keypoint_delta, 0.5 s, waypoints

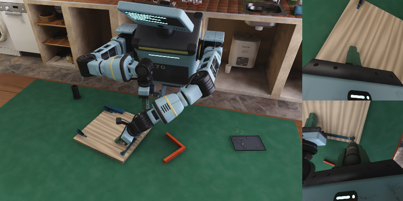R -39 732 934, -1 100 0, 10 0 99, 35. L -176 859 809, -65 74 18, 28 0 96, 0. Base. Camera 889, -1 60 80, 100 1 0

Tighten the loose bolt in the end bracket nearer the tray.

R500501499501500511499500492 L500503501502502504499502495
